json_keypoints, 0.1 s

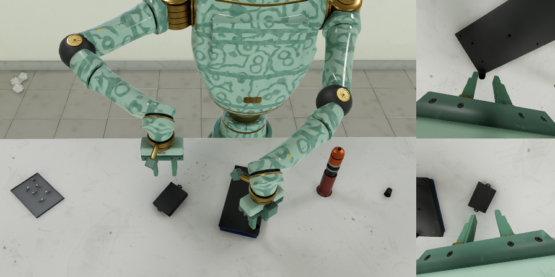R 430 -273 891, 0 0 -100, 0 -100 0, 41. L 558 -14 835, -1 3 -100, -56 83 3, 33. Base. Camera 1143 -168 1772, -69 2 -72, 1 100 1
{"right": {"points": [430.1, -272.9, 1011.2, 429.8, -242.1, 891.3, 429.7, -303.0, 891.2]}, "left": {"points": [558.9, -16.7, 955.4, 542.8, 8.3, 836.2, 572.5, -35.7, 834.8]}, "base": [0.0, 0.0, 0.000]}

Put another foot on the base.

{"right": {"points": [429.9, -272.2, 1011.4, 429.6, -241.6, 891.4, 429.5, -302.5, 891.3]}, "left": {"points": [526.6, 1.5, 966.9, 511.4, 29.5, 847.7, 539.5, -20.2, 846.1]}, "base": [-0.1, -0.1, 0.000]}
